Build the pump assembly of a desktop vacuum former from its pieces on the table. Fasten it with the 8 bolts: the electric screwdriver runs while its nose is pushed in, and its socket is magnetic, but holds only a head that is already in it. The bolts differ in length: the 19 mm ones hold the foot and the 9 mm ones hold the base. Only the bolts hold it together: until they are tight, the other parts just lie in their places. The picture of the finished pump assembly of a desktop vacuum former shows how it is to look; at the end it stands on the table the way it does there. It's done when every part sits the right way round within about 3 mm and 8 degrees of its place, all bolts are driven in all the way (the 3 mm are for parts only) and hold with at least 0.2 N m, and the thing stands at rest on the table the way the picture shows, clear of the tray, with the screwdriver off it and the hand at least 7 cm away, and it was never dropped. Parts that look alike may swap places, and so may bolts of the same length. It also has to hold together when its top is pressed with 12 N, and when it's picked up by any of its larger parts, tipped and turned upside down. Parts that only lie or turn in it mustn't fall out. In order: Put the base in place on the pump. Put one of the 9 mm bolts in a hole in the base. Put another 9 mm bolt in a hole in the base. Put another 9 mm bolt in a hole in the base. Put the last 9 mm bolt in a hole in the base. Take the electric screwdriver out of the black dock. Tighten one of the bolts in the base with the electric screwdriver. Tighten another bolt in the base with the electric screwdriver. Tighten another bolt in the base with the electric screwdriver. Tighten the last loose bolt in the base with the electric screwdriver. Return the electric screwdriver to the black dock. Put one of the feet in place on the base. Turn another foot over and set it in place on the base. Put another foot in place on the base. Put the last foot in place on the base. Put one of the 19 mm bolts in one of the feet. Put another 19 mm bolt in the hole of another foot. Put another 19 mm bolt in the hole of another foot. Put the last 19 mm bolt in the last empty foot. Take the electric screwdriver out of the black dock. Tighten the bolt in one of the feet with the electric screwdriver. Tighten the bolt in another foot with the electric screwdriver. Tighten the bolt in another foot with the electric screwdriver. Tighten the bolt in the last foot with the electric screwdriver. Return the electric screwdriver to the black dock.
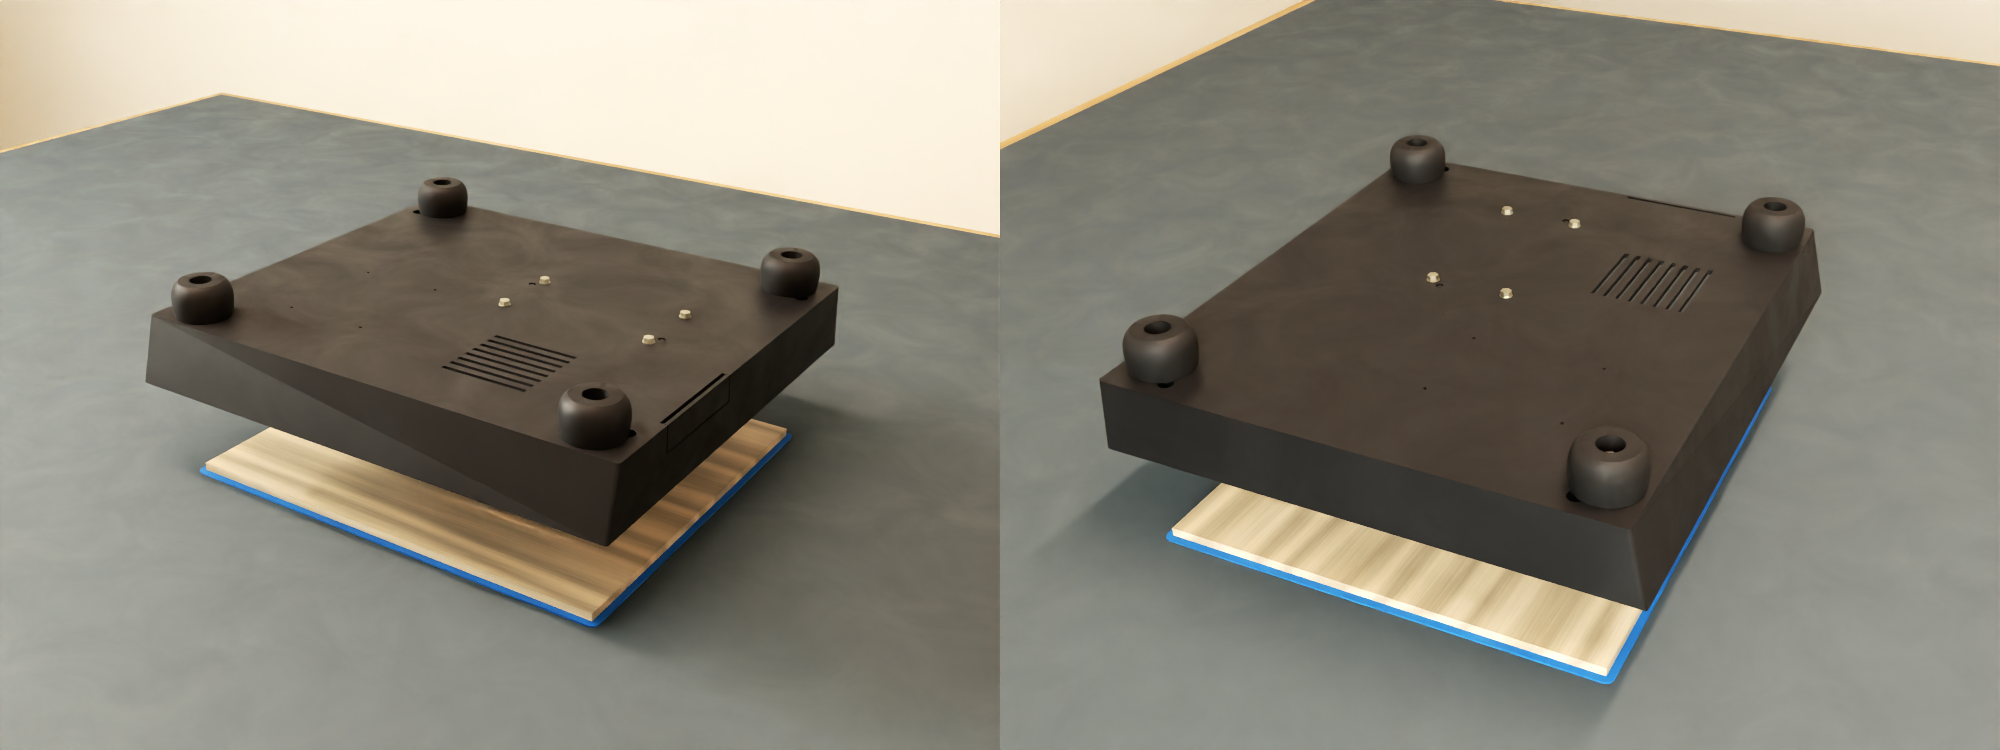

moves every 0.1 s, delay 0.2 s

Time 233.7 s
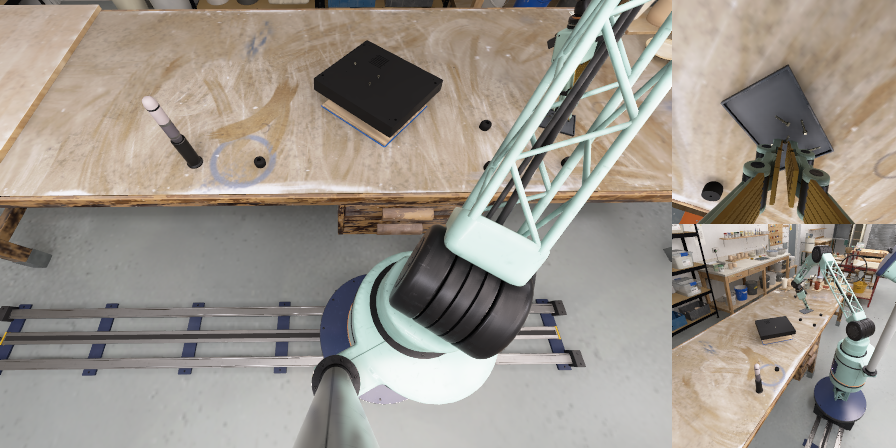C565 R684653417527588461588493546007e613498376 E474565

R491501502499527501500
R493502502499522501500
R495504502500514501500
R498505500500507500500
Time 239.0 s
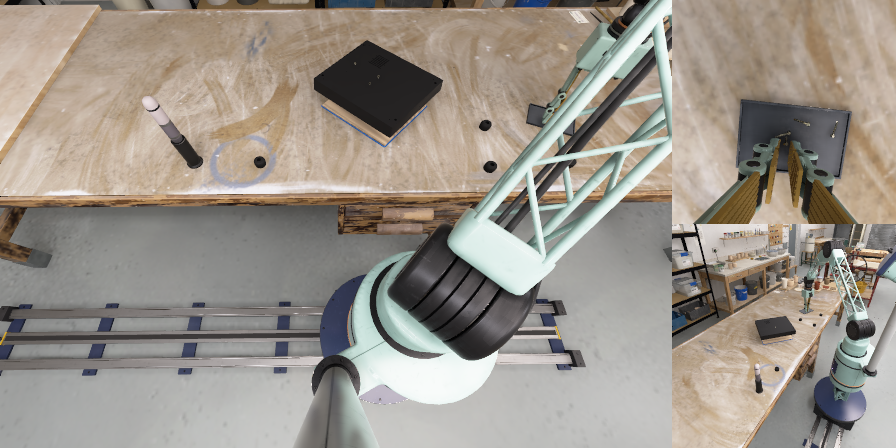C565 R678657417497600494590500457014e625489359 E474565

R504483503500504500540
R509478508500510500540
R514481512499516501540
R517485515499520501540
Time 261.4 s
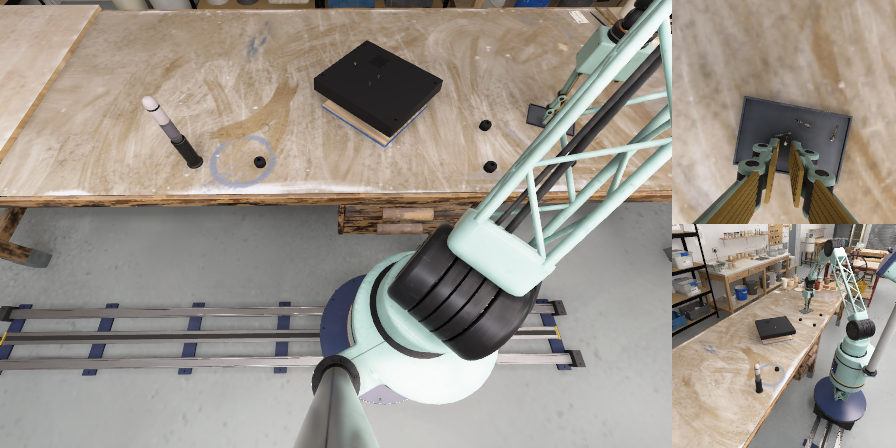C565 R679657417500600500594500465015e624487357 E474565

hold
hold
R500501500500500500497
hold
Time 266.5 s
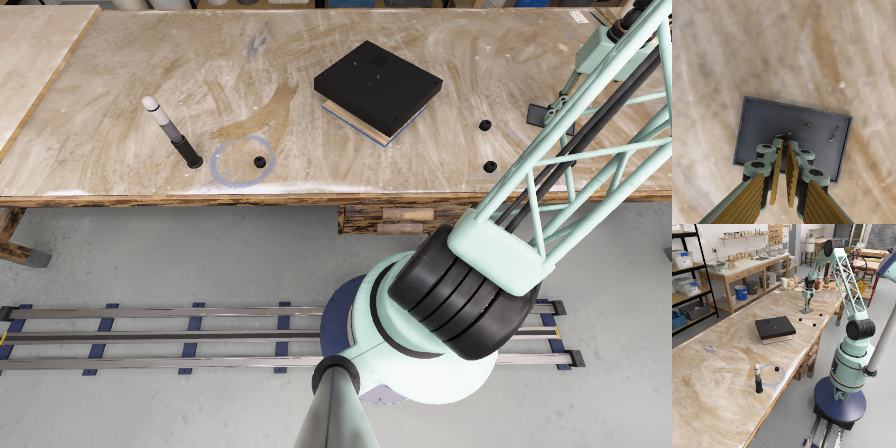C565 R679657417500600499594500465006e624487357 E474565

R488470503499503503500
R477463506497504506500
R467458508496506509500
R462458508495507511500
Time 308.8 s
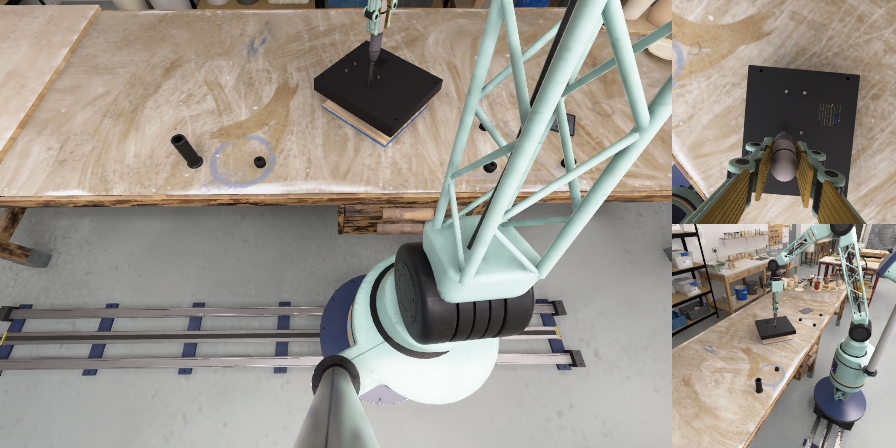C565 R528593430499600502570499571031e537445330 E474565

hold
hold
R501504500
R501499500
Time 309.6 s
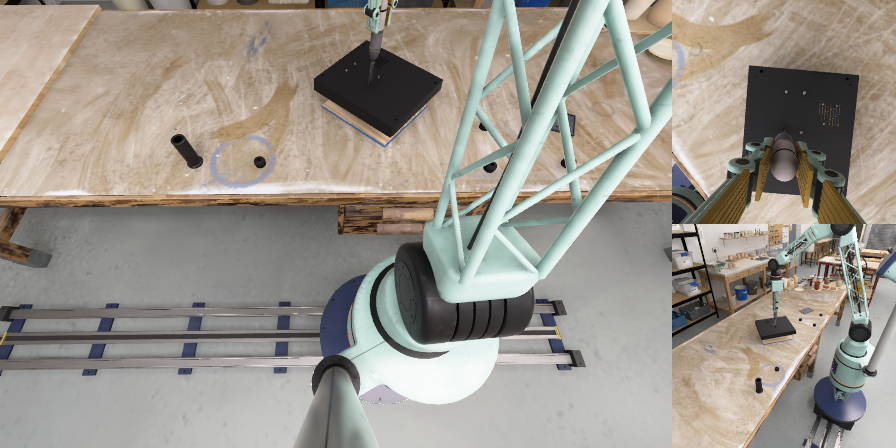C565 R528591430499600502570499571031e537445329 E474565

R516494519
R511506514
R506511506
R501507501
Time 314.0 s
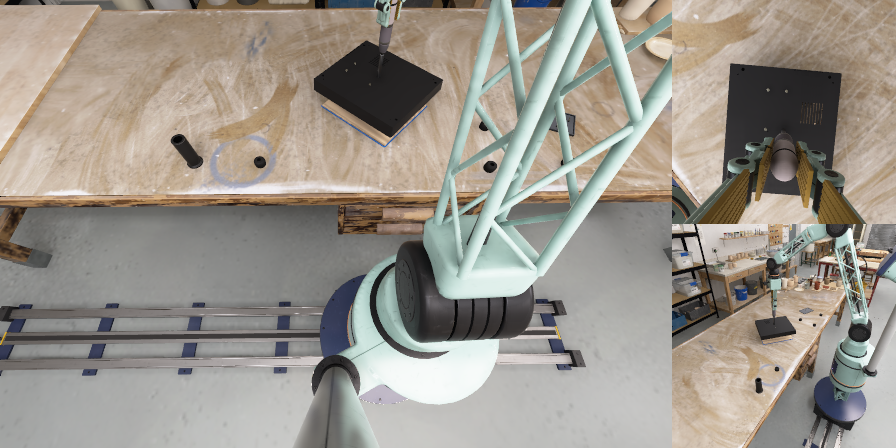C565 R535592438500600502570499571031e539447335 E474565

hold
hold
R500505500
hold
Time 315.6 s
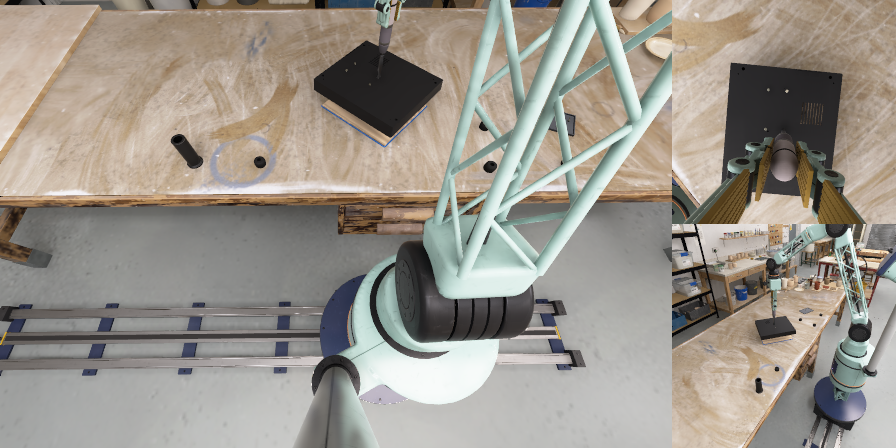C565 R535593438500600502570499571031e539448336 E474565

hold
hold
hold
hold
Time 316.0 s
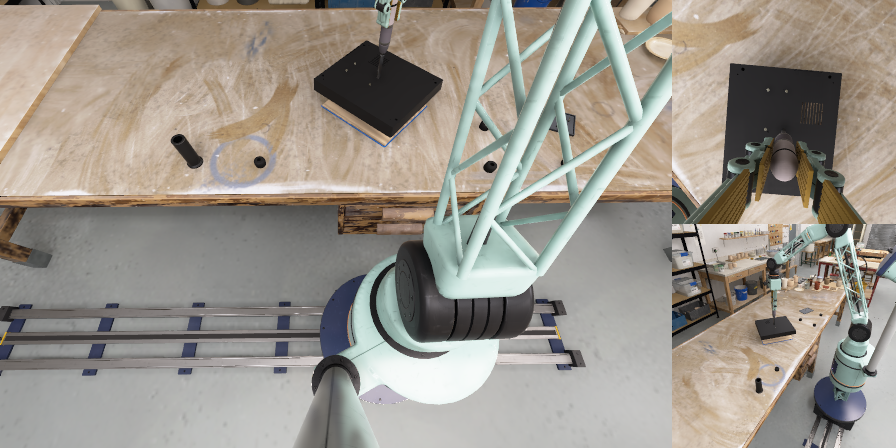C565 R535593438499600502570499571031e540448336 E474565

hold
R500500500
R499492500
R491485507
R479481518
R470484526
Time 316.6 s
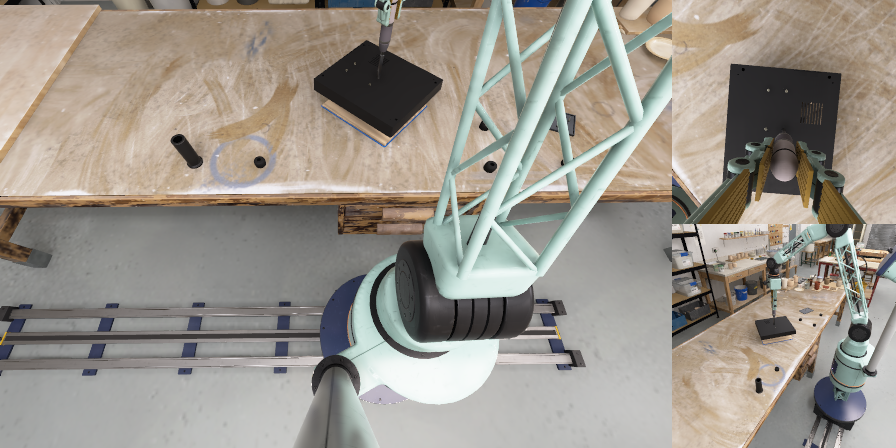C565 R535591438500600502570499571031e539447335 E474565

R467492530
R470498526
R477501521
R486505513
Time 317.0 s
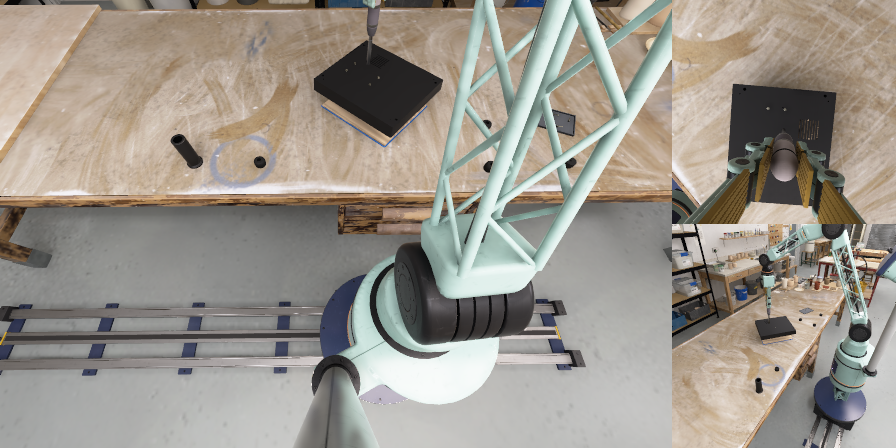C565 R524585447501600501570499571031e535450341 E474565

R493509506
R498507502
R500502500
hold
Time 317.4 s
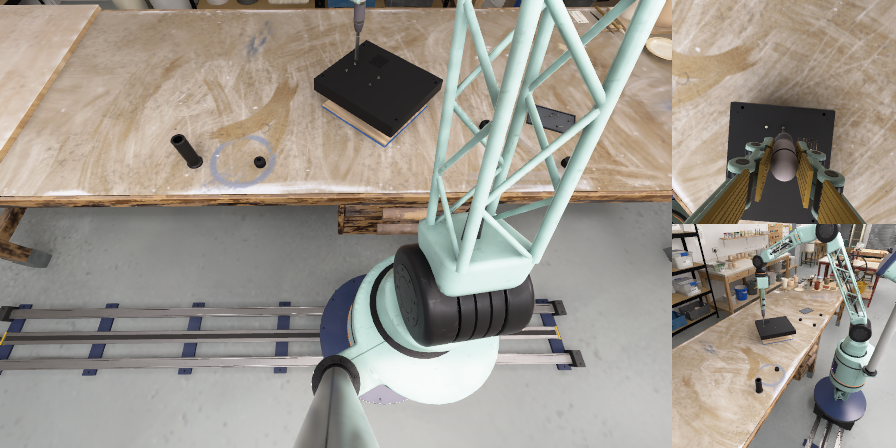C565 R517588454500600501570499571031e531454346 E474565

hold
hold
hold
hold
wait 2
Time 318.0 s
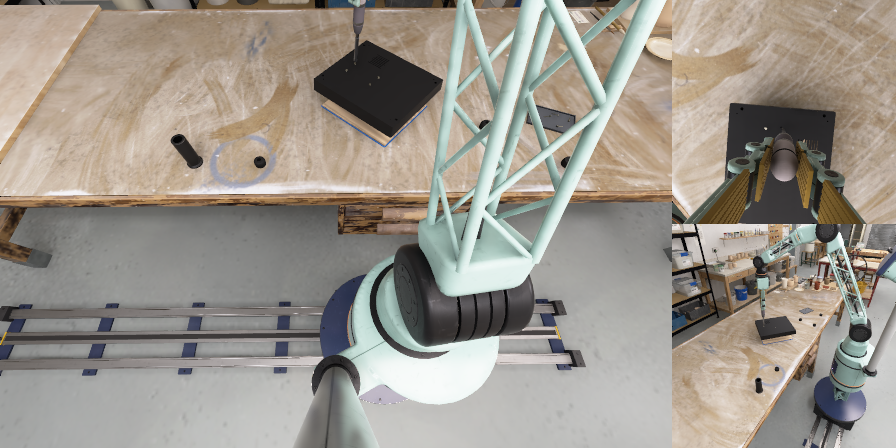C565 R517589454500600502570499571031e531454346 E474565

hold
R500500500
R500502500
R500504500
R500505500
R500505500
R500505499
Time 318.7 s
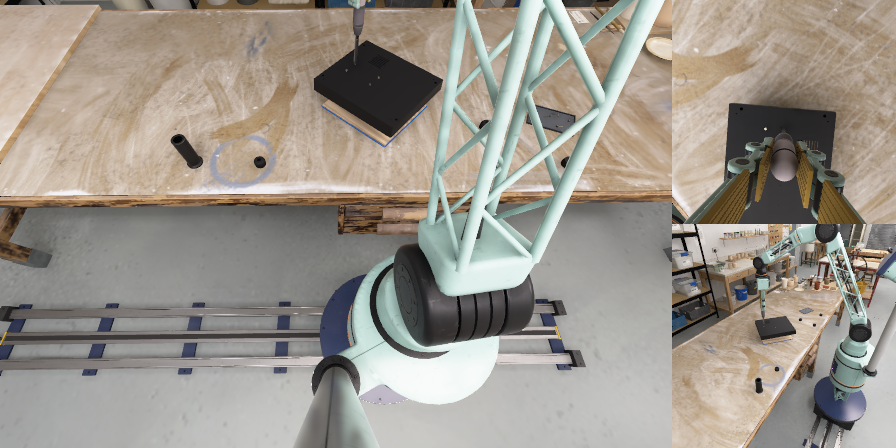C565 R517590454500600502570499571031e531454347 E474565

hold
hold
hold
R500503500
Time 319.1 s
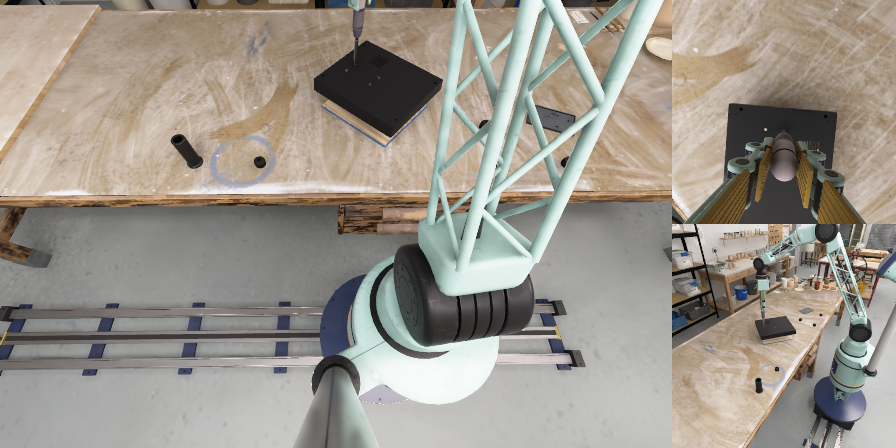C565 R517591454499600502570499571031e531454347 E474565

R500503500
R500504500
hold
R500504500
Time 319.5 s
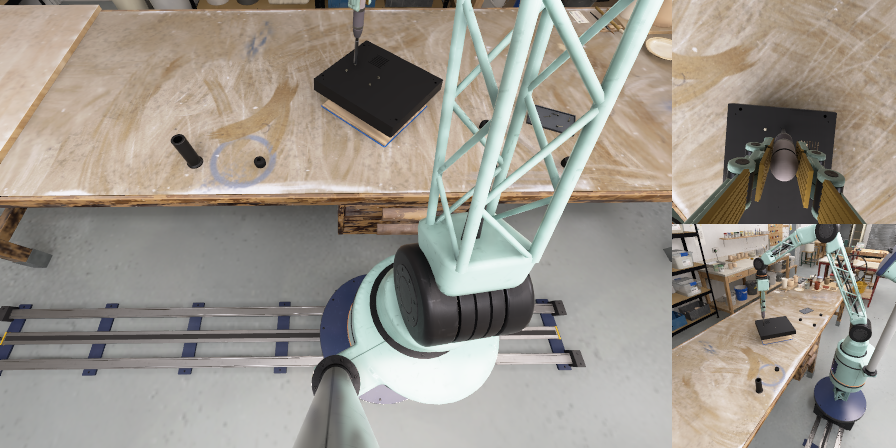C565 R517591454500600503570498571031e531454347 E474565

hold
R500504500
R500504500
hold
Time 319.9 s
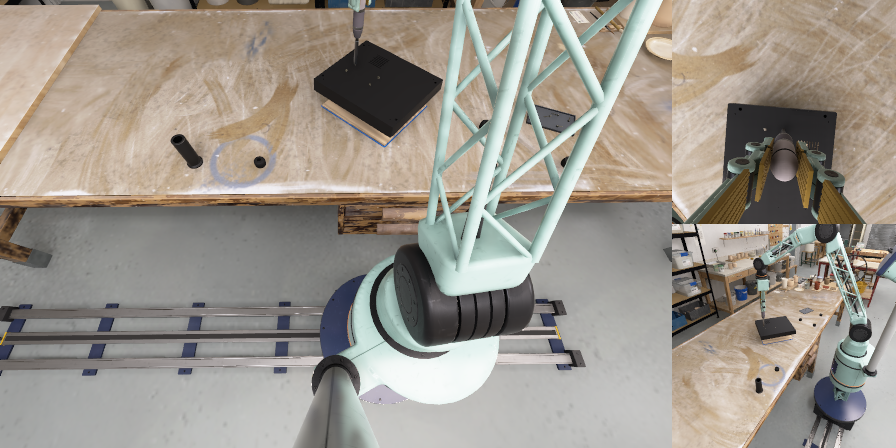C565 R517591454500600502570499571031e531454347 E474565

R500504499
hold
R500504500
hold
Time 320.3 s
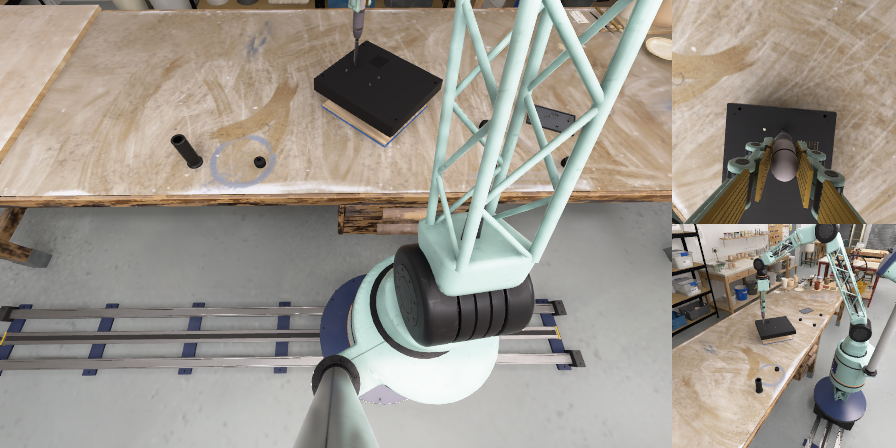C565 R517592454500600503570498571031e531454347 E474565

R500505500
hold
hold
hold
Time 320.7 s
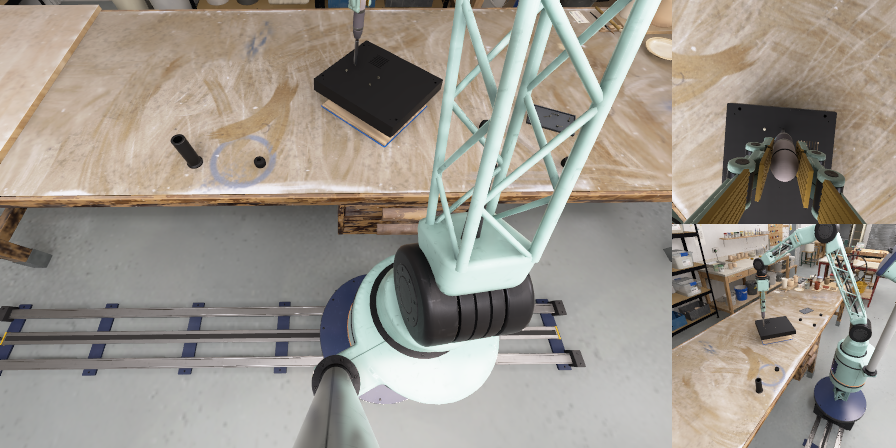C565 R517592454500600503570498571031e531454348 E474565

hold
R500504500
hold
hold
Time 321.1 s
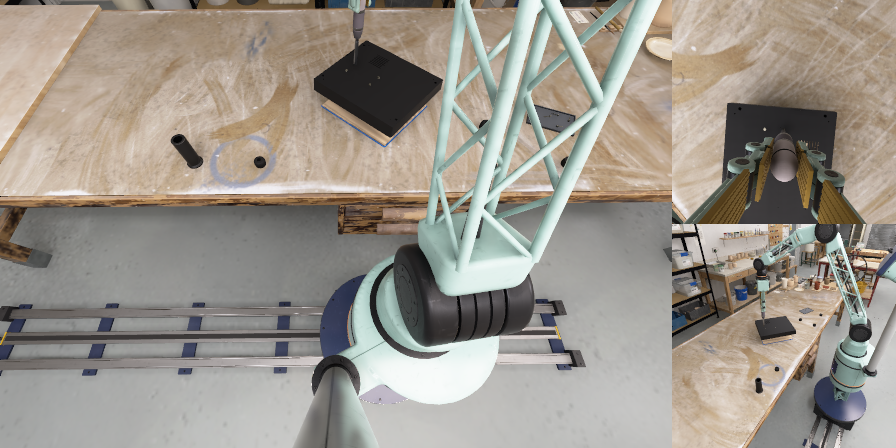C565 R517592454500600502570498571031e531454348 E474565

hold
R500504500
R500505500
hold
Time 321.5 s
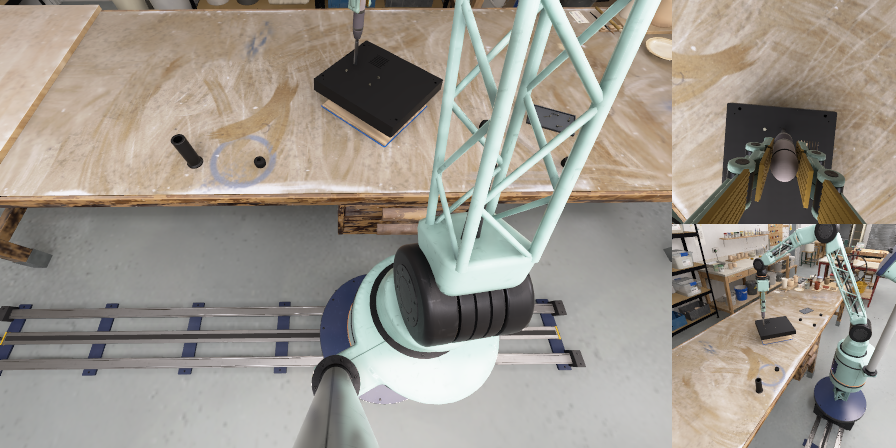C565 R517592454500600502570498571031e531454348 E474565

hold
hold
hold
hold
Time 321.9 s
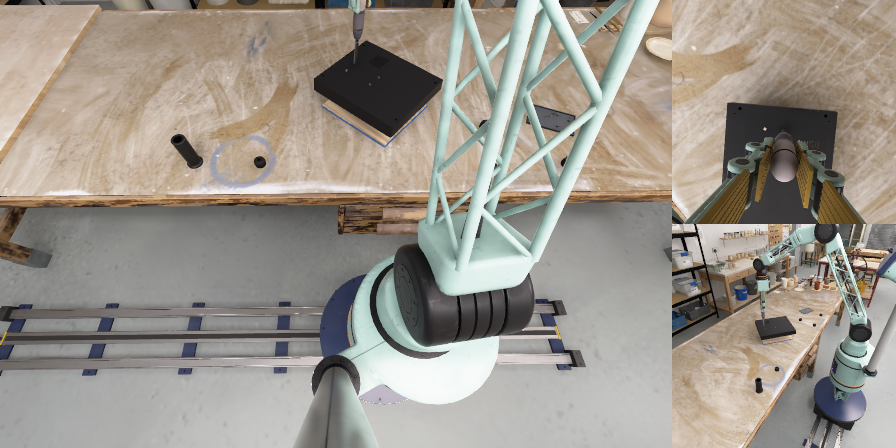C565 R517592454500600502570499571031e531455348 E474565

R500504500
hold
hold
R500505500
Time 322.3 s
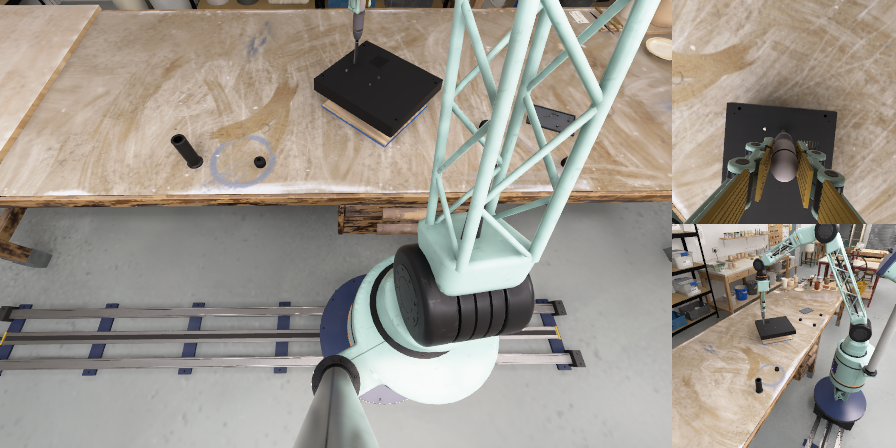C565 R517593454501600502570498571031e531454348 E474565

hold
hold
hold
R499505500
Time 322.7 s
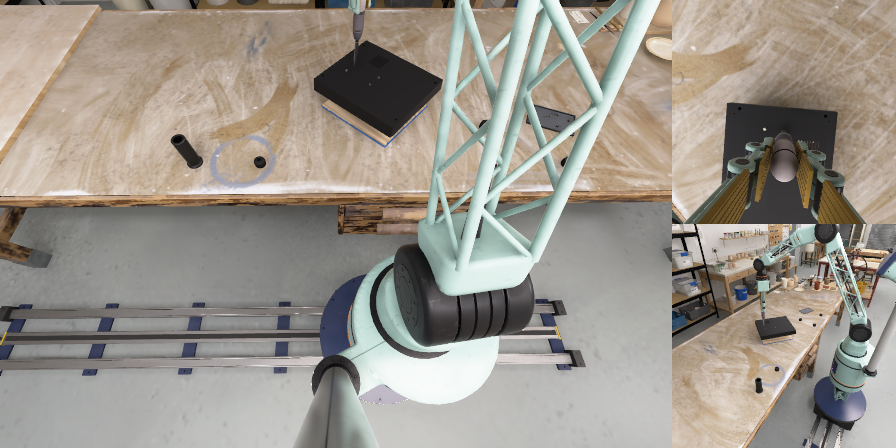C565 R517593454500600502570498571031e531454348 E474565

hold
R500505500
hold
hold
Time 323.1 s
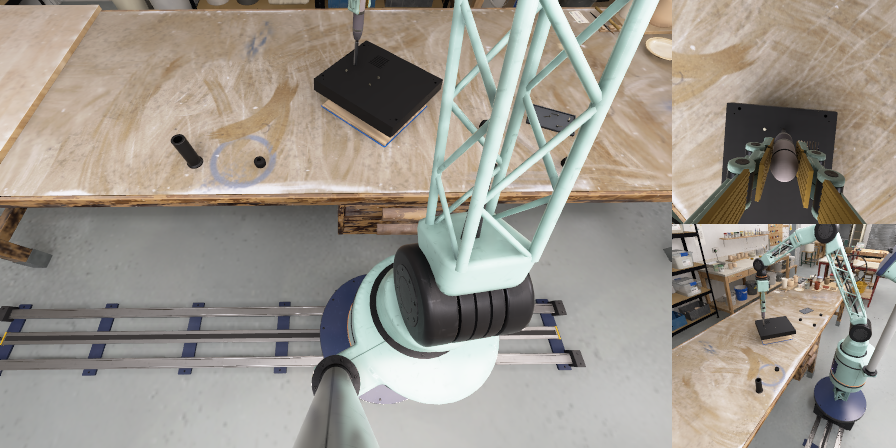C565 R517593454501600502570498571031e531454348 E474565

hold
hold
R500500500
R500494500
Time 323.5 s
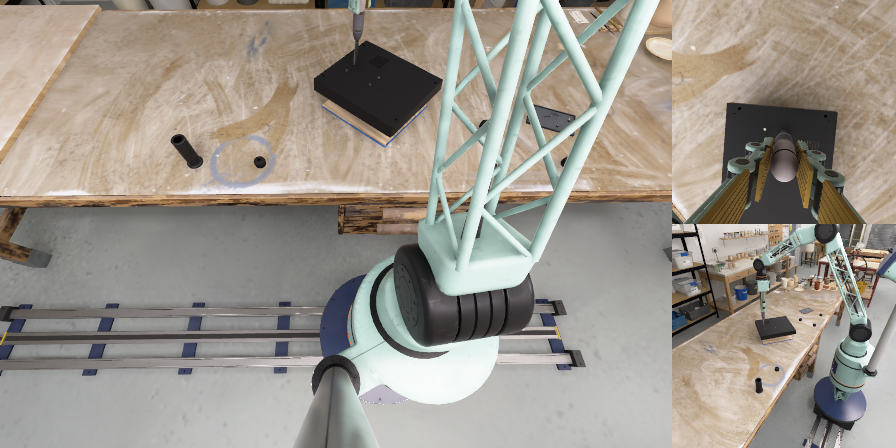C565 R517593454500600502570498571031e531454348 E474565

R495486495
R488479487
R483480482
R483492482
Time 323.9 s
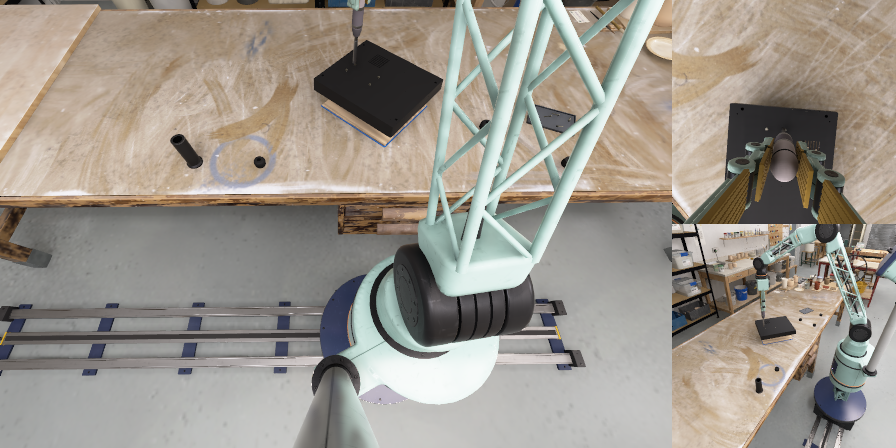C565 R516589452500600502570499571031e531454346 E474565

R487505488
R494510494
R499508499
hold
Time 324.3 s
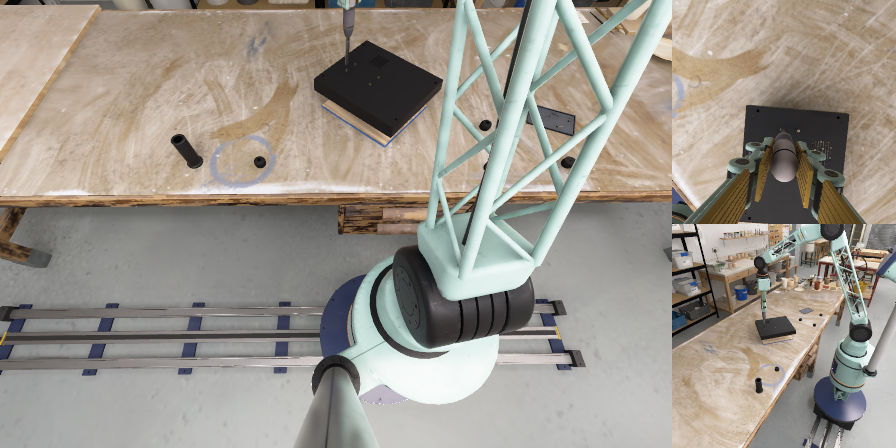C565 R510587446500600503570498571031e529450340 E474565

hold
hold
hold
hold
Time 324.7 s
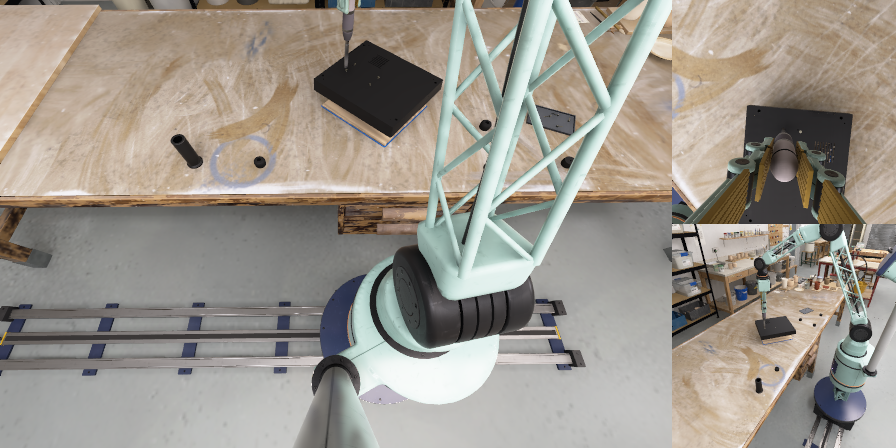C565 R510589446500600502570499571031e529451341 E474565

hold
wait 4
R501500499
R502501499
hold
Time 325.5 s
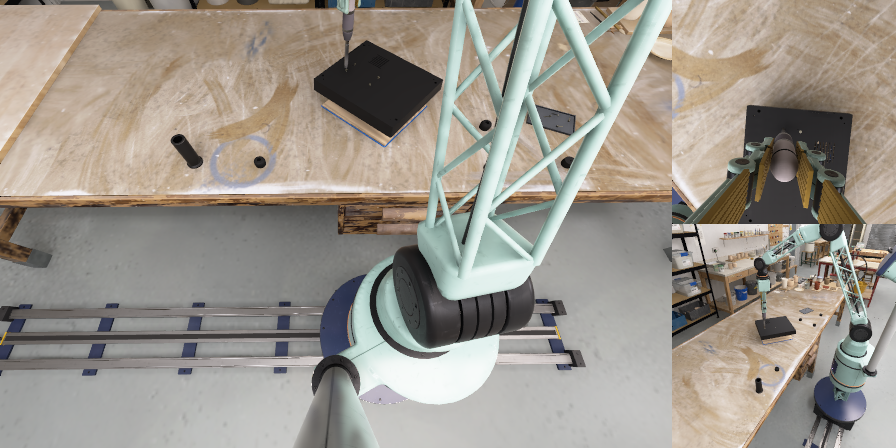C565 R510589446500600502570499571031e529451341 E474565

hold
R500499499
hold
hold
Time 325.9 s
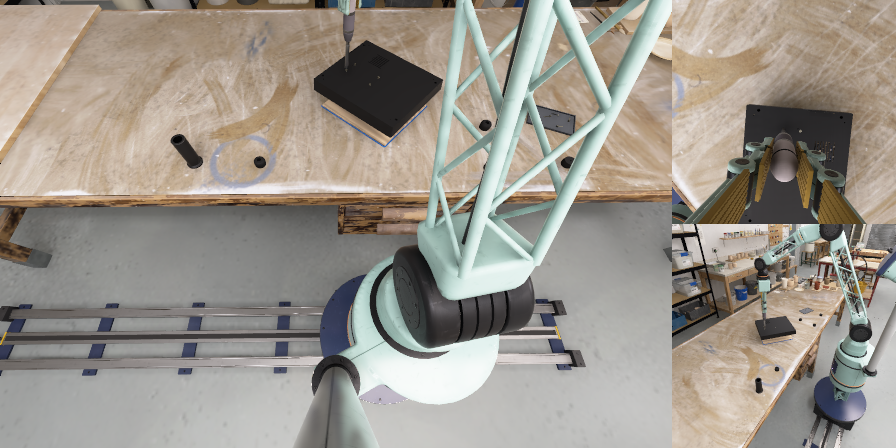C565 R510589446500600502570499571031e529451341 E474565

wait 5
R500501500
R500504500
R500505500
R500505500
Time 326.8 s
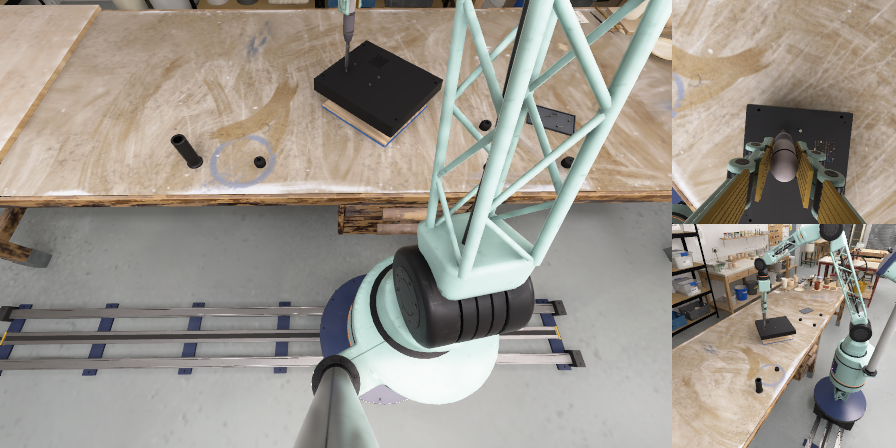C565 R510590446500600502570499571031e529451341 E474565

R500506500
hold
hold
hold
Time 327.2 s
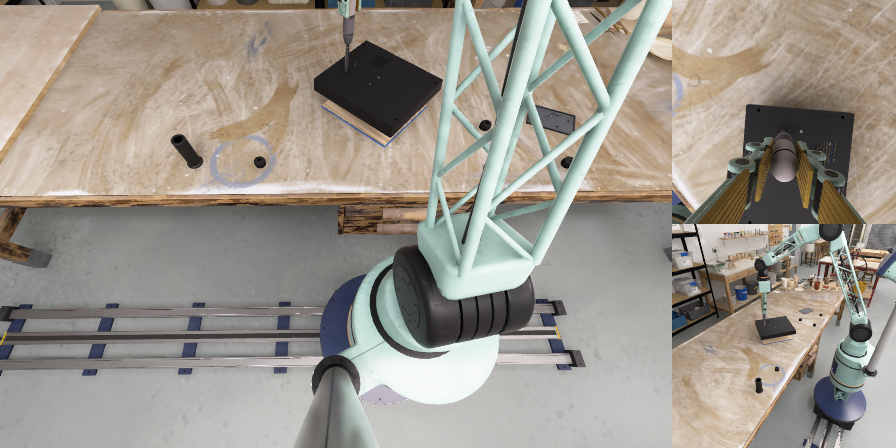C565 R510591446500600502570499571031e529451342 E474565

hold
R500504500
hold
hold
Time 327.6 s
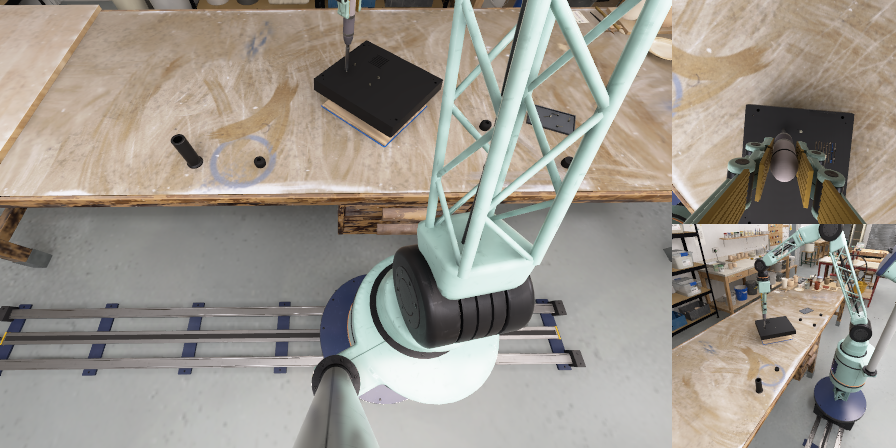C565 R510591446500600502570499571031e529451342 E474565

hold
R500505500
hold
hold
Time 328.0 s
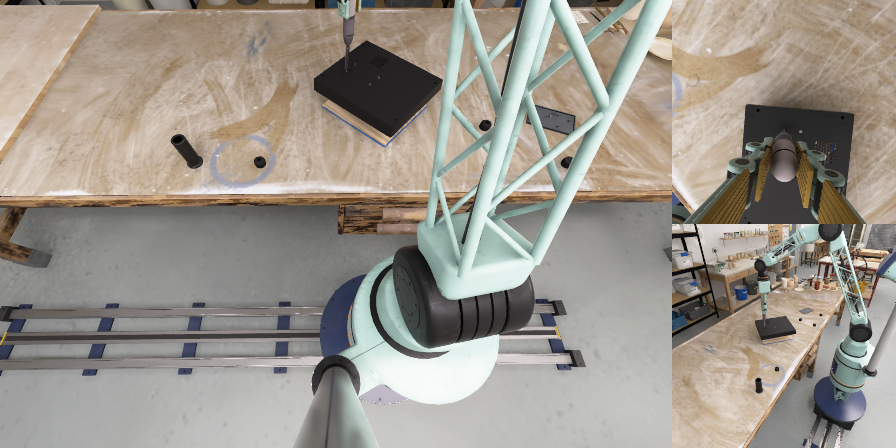C565 R510592446500600502570499571031e529451342 E474565

hold
hold
R500504500
R500505500
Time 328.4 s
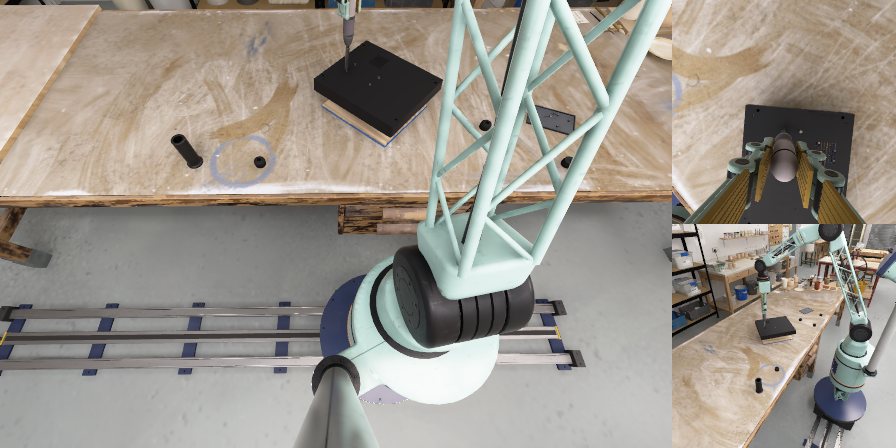C565 R510592446500600502570499571031e529451342 E474565

hold
hold
hold
hold
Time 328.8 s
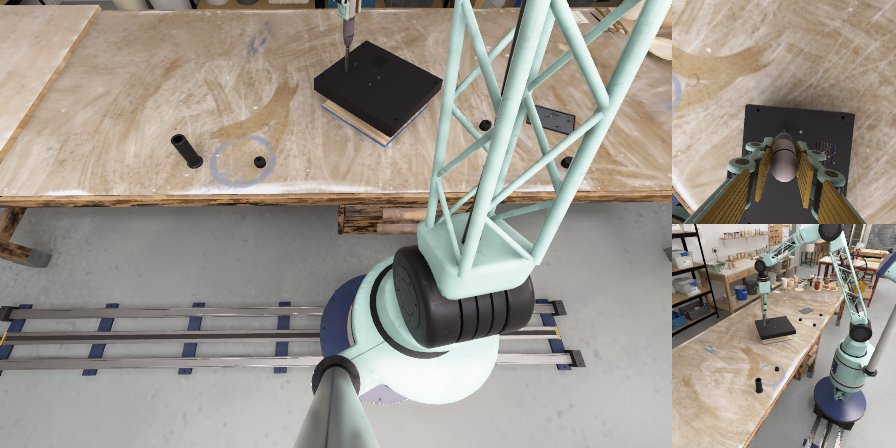C565 R510592446500600502570499571031e529451342 E474565

R500504500
R500505500
R500505500
hold
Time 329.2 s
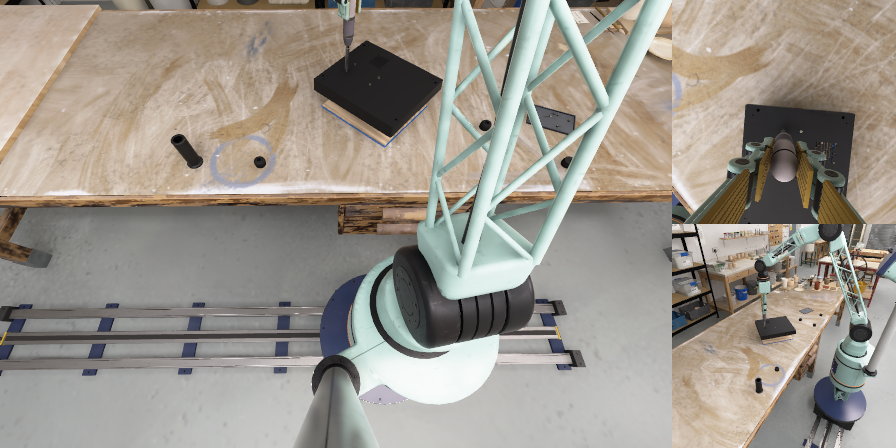C565 R510592446500600502570499571031e529451342 E474565

hold
R500505500
hold
hold
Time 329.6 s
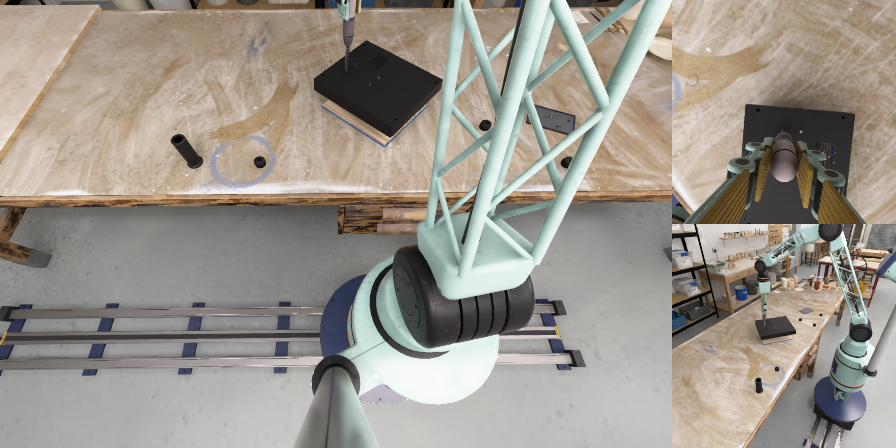C565 R510592446500600502570498571031e529451342 E474565

hold
hold
R500505500
hold
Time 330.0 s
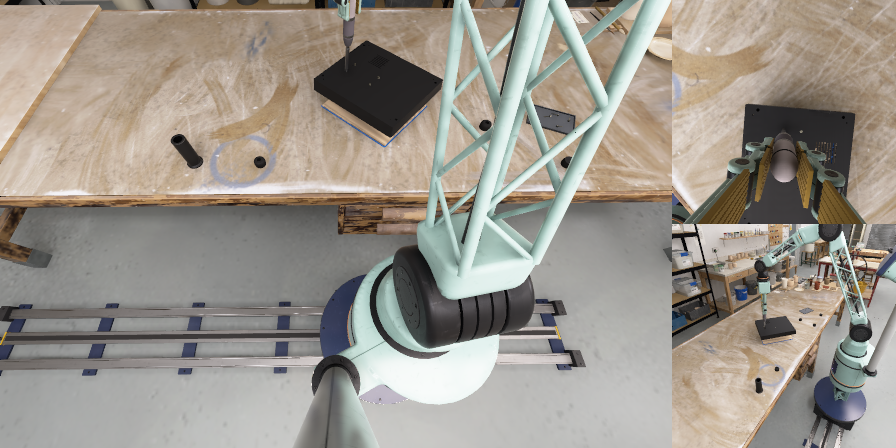C565 R510593446500600502570499571031e529452342 E474565

hold
hold
hold
hold
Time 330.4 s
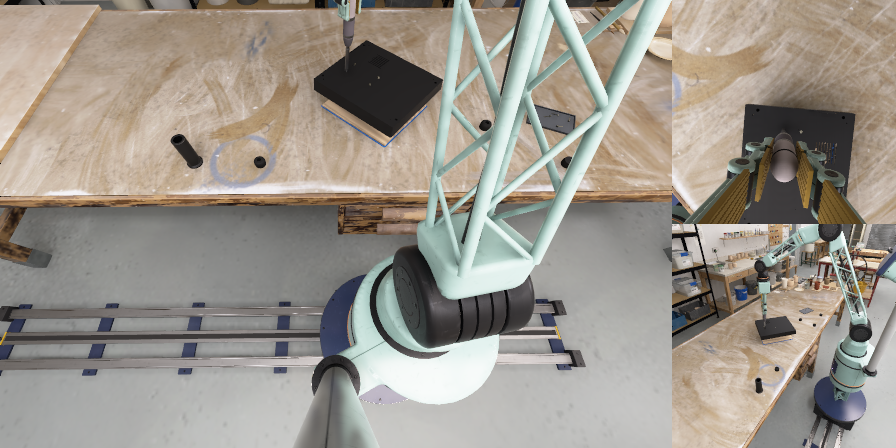C565 R510593446500600502570499571031e529452342 E474565

hold
hold
hold
R500505500
